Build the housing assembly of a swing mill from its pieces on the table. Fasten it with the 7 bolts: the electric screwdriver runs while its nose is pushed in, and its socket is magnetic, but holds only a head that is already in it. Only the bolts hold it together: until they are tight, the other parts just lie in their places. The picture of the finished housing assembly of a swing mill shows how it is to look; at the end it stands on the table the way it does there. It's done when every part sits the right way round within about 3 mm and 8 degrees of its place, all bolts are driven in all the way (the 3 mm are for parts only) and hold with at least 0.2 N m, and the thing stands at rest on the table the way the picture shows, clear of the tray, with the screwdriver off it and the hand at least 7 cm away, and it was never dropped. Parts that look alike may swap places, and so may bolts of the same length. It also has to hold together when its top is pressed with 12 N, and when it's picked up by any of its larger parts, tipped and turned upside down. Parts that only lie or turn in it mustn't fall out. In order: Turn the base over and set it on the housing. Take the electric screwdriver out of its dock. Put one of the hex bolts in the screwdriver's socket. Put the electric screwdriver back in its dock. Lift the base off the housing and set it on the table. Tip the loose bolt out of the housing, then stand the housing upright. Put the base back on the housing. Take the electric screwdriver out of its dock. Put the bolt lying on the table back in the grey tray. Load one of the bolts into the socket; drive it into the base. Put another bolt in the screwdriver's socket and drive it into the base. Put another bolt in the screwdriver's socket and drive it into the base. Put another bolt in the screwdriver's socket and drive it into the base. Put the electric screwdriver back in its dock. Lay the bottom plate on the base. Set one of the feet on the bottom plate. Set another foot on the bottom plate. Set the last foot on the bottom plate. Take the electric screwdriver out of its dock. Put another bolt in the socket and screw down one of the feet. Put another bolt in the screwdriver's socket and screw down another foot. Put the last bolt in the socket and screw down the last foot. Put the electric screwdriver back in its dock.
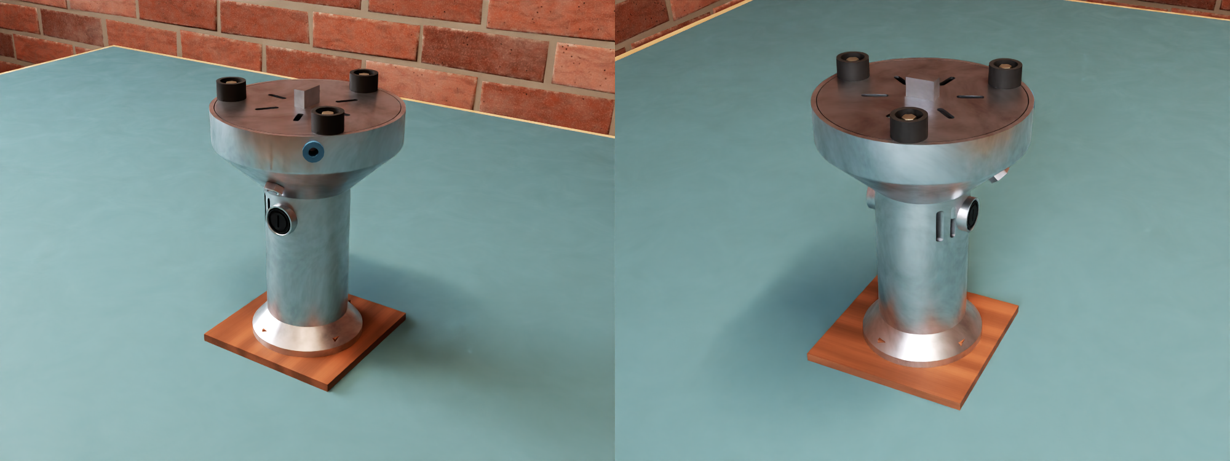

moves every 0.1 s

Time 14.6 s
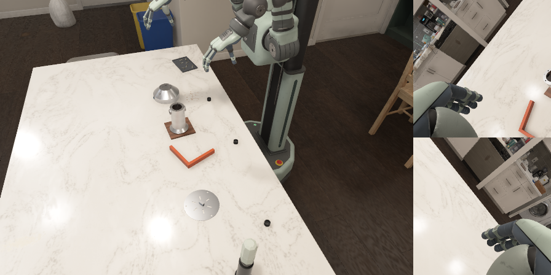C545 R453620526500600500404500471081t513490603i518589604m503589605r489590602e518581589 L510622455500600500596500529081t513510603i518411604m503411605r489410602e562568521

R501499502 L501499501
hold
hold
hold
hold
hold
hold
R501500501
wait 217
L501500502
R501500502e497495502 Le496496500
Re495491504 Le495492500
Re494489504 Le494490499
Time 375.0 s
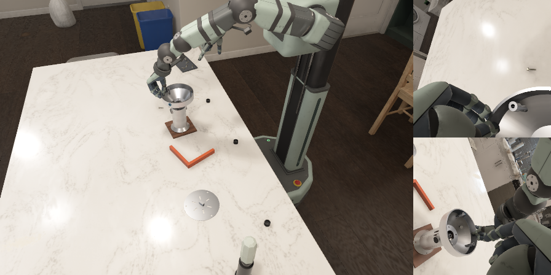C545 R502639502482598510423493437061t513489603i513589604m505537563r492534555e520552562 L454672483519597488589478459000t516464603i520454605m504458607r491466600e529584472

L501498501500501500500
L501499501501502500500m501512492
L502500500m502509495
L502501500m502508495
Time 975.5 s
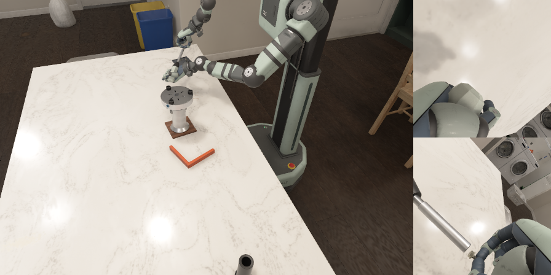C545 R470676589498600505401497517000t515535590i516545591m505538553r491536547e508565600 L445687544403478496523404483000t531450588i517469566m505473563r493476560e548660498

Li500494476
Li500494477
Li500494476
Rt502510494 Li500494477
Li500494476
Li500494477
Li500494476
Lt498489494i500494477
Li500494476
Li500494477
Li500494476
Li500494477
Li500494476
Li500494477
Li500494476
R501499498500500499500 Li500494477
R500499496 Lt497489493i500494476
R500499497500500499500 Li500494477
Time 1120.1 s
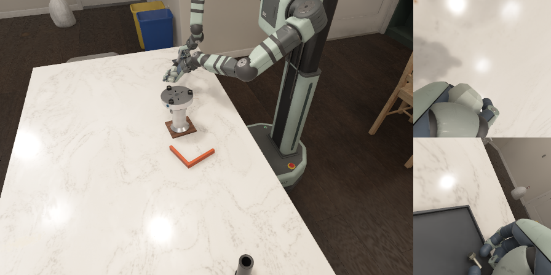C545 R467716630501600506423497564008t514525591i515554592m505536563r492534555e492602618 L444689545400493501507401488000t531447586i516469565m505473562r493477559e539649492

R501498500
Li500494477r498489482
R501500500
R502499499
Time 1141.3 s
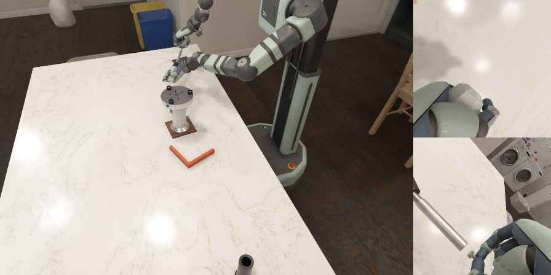C545 R468677591497600506401497510000t515535590i516545591m505538553r492536547e509564598 L444689545400493501507401488000t531448587i517469565m505473562r493477559e539649492

hold
Lm500488483
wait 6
Lr499489482
hold
hold
hold
Li499494477
hold
hold
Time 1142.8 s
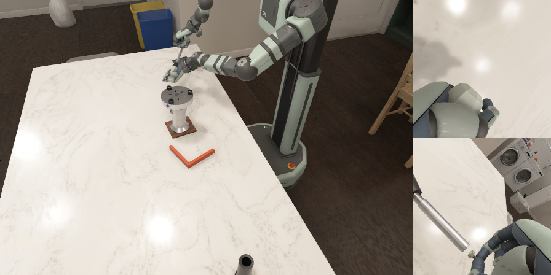C545 R468677591497600506401496509000t515535590i516545591m505538553r492536547e509564597 L444689545400493501507401488000t531448587i516469565m505473562r493477559e539649492

hold
hold
Li500494477
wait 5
Li501494477
hold
R501499499498498501500
R500500497495495502500
R500501497494494502500
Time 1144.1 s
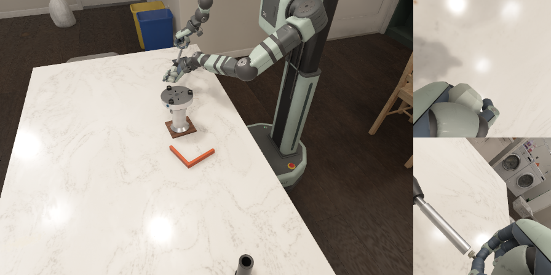C545 R467678589495600501400495505000t515535590i516545591m505538553r492536547e509564600 L445689545400493501507401488000t531448587i517469565m505473562r493477559e539649492

R501501497
R501500497
R501500497
R500500498
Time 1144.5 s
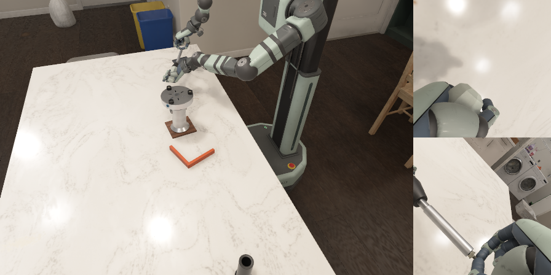C545 R467678589495600499400495503000t515535590i516545591m505538553r492536547e508565602 L444689545400493501507401488000t531448587i517469565m505473562r493477559e539649492

hold
R500500501501501499500 Li500494477
R500500501502502497500
R500500500503503498500
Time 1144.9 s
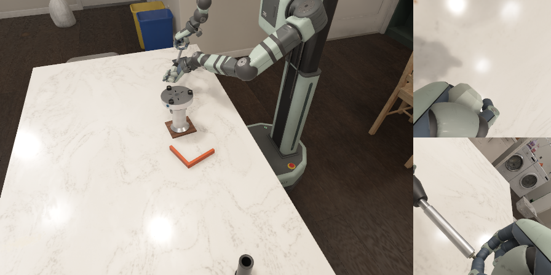C545 R467679589497600501400497505000t515535590i516545591m505538553r492536547e508565601 L444689545400493501507401489000t531448587i517469565m505473562r493477559e539649492

R501500499506504505500
R503499499508503511500
R504498498508502512500
R503498498506503506500
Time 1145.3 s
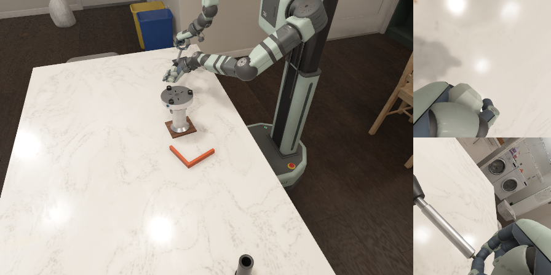C545 R467678589485598511402484508000t515535590i516545591m505538553r492536547e510569588 L444689545400493500507401489000t531448587i517469565m505473562r493477559e539649493

R501499499503506495500
R500499501500507487500
R500499501498506483500
R501498501498503489500
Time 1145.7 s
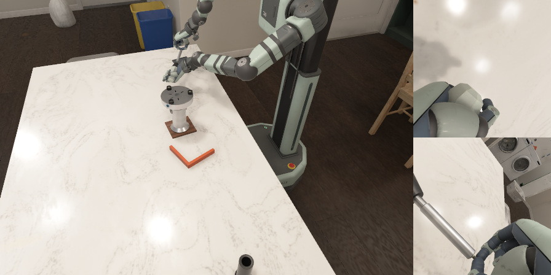C545 R467678589504599513402502518000t516535590i516545591m505538553r492536547e510566592 L444689545400493500507401489000t531448587i517469565m505473562r493477559e539649493

R502498500500499502500
R502499499502497508500
R502499499501498506500
hold
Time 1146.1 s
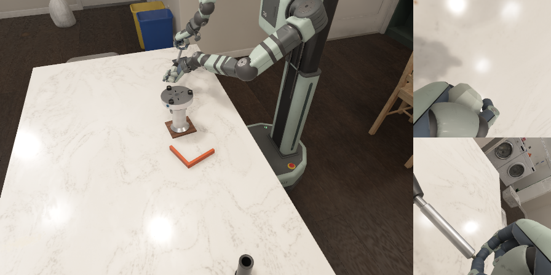C545 R467678588497599514401495515000t516535590i516545591m505538553r492536547e511567590 L445689545400493500507401488000t531448587i517469565m505473562r493477559e539649492

R501500501
hold
hold
hold
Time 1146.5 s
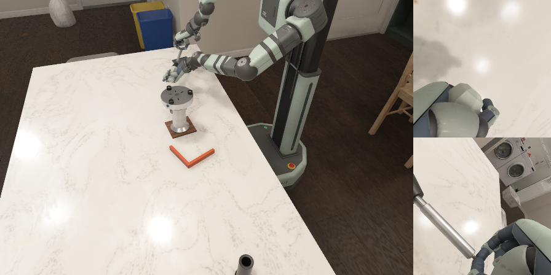C545 R467678589496599514401494515000t516535590i516545591m505538553r492536547e511567590 L444689545400493500507401488000t531448587i517469565m505473562r493477559e539649493

hold
hold
Li499494477
hold
hold
hold
hold
Li500494477
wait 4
Li501495477
Rt501509495i502490493
Rt501504498i501495497
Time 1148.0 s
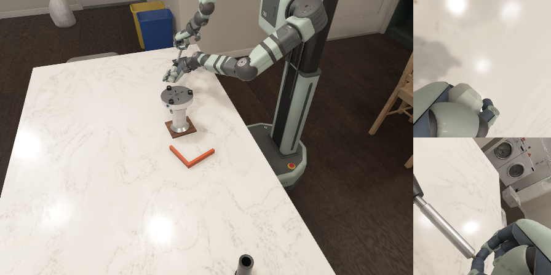C545 R467678589496599514401494515000t516535590i516545591m505538553r492536547e511567590 L444689545400493500507401488000t531448587i517469565m505473562r493477559e539649492

Rt500499500i499500500
Ri500501500
Rt500499500i500501500
Rt500499500i500502500 L501498500
Rt500497500i500503500
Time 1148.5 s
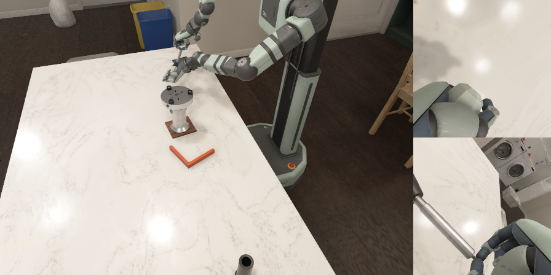C545 R467678589496599514401494515000t516534590i516546591m505538553r492536547e511567590 L444689545400493501507401489000t531448587i517469565m505473562r493477559e539649492

Rt500493500i499506500m500500501r500499501 Li500494477
Rt499493500m500499505r500499504
Ri499504500m500499506r500498506
Rm500499506r500499506
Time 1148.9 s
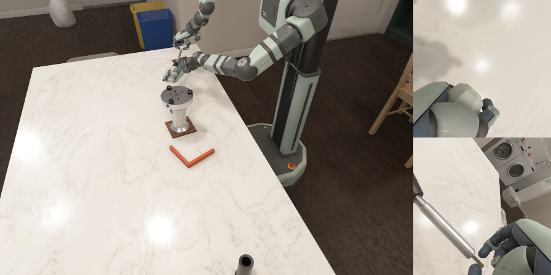C545 R467678589496599514401494515005t515527590i515552591m505536558r492534551e511567590 L444689545400493501507401488000t531448587i517469565m505473562r493477559e539649492

Rm500500505r500499505
Rm500500502r500500503
Rm500500502
hold
Lr500489482
hold
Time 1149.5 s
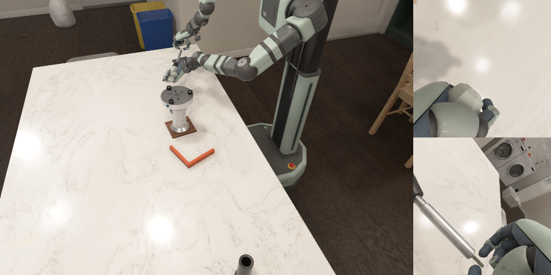C545 R467678589496599514401494515006t515526590i515553592m505536562r492534555e511567590 L444689545400493501507401488000t531448587i516469565m505473562r493476559e539649492

hold
hold
Li499494477
Lr499489482
hold
hold
hold
Li500494477
hold
hold
hold
hold
hold
Li501494477
hold
hold
hold
hold
hold
hold
hold
Lr499489482
hold
Li500494477
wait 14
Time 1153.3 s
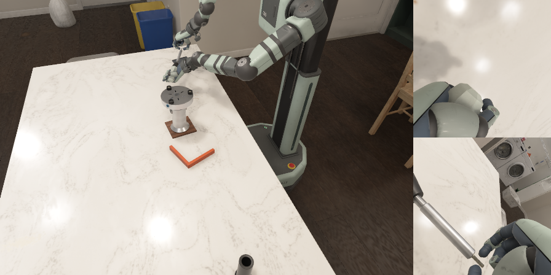C545 R467678589496599514401494515006t515526590i515553592m505536562r492534555e511567590 L444689545400493501507401488000t531448587i517469565m505473562r493477559e539649492

Li499494477
hold
Lr498489481
hold
hold
Li500494477
Lr499489482
hold
hold
hold
Li501495477r500489482
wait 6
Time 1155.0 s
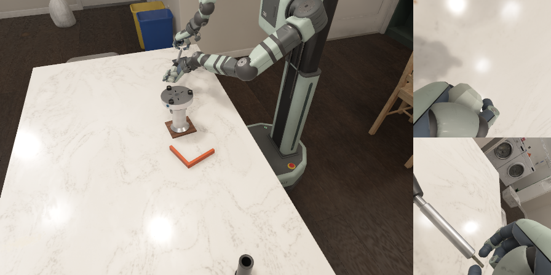C545 R467678589496599514401494515006t515526590i515553592m505536562r492534555e511567590 L444689545400493501507401488000t531448587i517469565m505473562r493477559e539649492

R501495500 L500498494
R502490500e502495506 L497498485i500494477
R503485500 L496491479499501501500
R503480499 L498480476496502503500
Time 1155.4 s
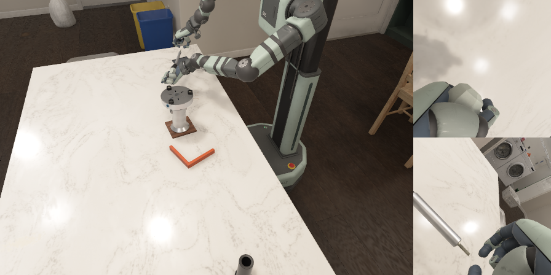C545 R467674589496599514401494515006t515526590i515553592m505536562r492534555e512564592 L443687539400492501507401489000t531448587i517469565m505473562r493477559e540648489

R505479491499496501500 L500466478492503506500
R508482481497492502500 L503456483490504508500
R510485474496489504500 L506451484488505509500
R512488470495488504500 L508452482487505510500r499489482
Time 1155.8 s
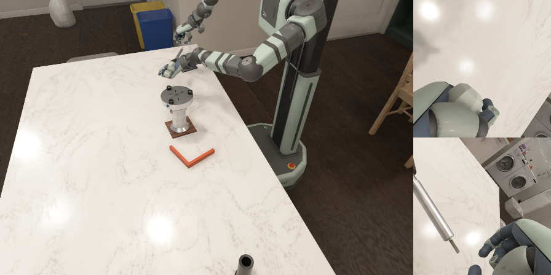C545 R470667581492599509400491505006t515526590i515553592m505536562r492534555e518557592 L444670531402482509519402504000t531448587i517469565m505473562r493477559e541639477

R512488469494487504500 L508453479486506511500
R511487470494487504500 L506454477485506512500e510476474
R510487470495487504500 L506456477484506512500
R511488470495487504500 L507458477484507513500
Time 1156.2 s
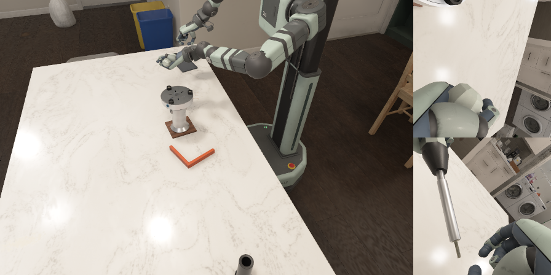C545 R474661567485599499402485486006t515526590i515553592m505536562r492534555e522554591 L447649521408468524537410524000t531448587i517469565m505473562r493477559e545627465

R512488469494487504500 L508458475483508514500
R512488469494487504500 L509457473481508515500i499494477
R513489469494487504500 L509457471480508516500
R513490469494487504500 L509459470480508516500
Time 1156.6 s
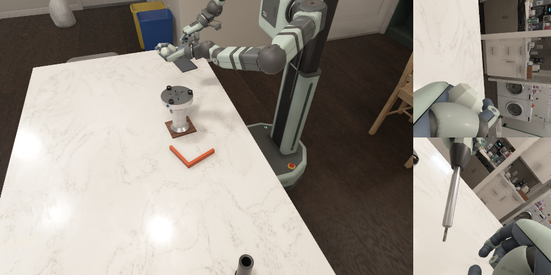C545 R479656552481597487408477468006t515526590i515553592m505536562r492534555e525552591 L451630510421458546560431541000t531448587i516469565m505473562r493477559e554617455

R511490470494487504500 L509461470479508516500
R509490470494487504500 L509463471478509517500
R508490471494487504500 L508468472478509517500i500494477
R508490473494487504500 L507473473478509517500
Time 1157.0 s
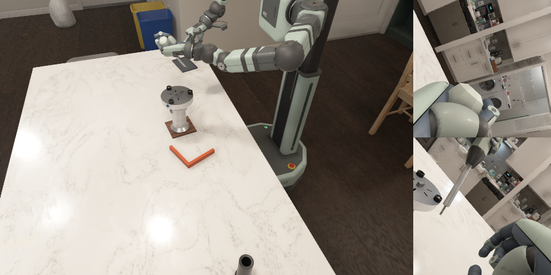C545 R483652538479594475417469453006t515526590i515553592m505536562r492534555e524552592 L455615497439459569579465549000t531448587i516469565m505473562r493477559e564610448

R508491476495488503500 L507478473478509516500
R507492478496490503500 L508485474479509516500
R506493480496491503500 L508490476480508515500
R506494482496492502500 L508497479482507513500i501495477
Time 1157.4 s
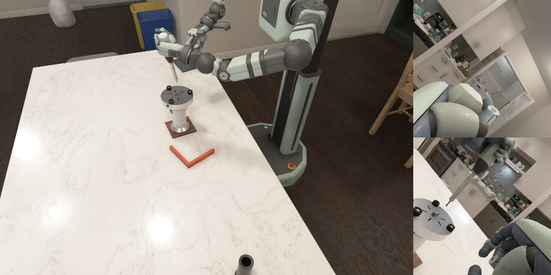C545 R486649526479591465428462442006t515526590i515553592m505536562r492534555e522554593 L459609485458473587590502544000t531448587i516469565m505473562r493477559e568609446

R505493485496494502500 L506505485487506510500
R504494489497495502500 L504515493492504506500
R504496492498495501500 L503516498
R503497495498496501500 L501513500499500501500
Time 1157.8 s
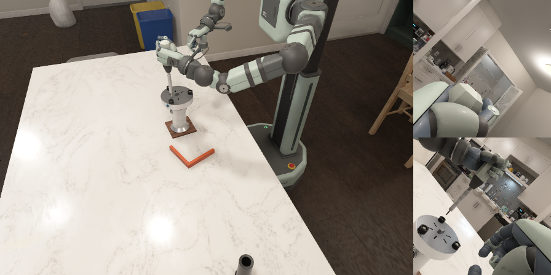C545 R487647521480589460433458439006t515526590i515553592m505536562r492534555e520555593 L461614480466480592591517537000t531447587i517469565m505473562r493477559e566612447

R502498498 L501507502
L501501502499500500500
hold
L501498502499500500500
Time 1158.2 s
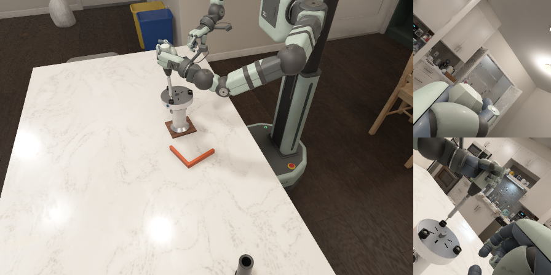C545 R488646519480589458435456438006t515526590i515553592m505536562r492534555e520555593 L461617480466481592591518537000t531447587i517469565m505473562r493477559e565613448

L501498502
Li500494477
hold
hold
hold
L501498502499500500500
hold
hold
hold
hold
Lr499489483
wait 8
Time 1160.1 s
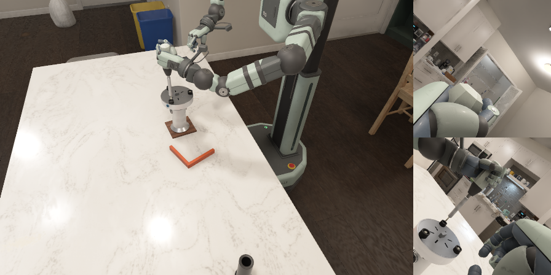C545 R488646519480589458435456438006t515526590i515553592m505536562r492534555e520555593 L461617480466481592591518537000t531447587i517469565m505473562r493477559e565613448

Li499494477
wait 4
Li500494477
hold
hold
hold
L501499501i501494477
L500501499
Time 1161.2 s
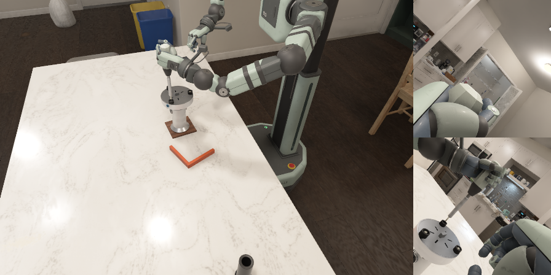C545 R488646519480589458435456438006t515526590i515553592m505536562r492534555e520555593 L461617480466481592591518537000t531447587i517469565m505473562r493477559e565614448

hold
R501499501 L501500501
L502500502
L502501502m501488483
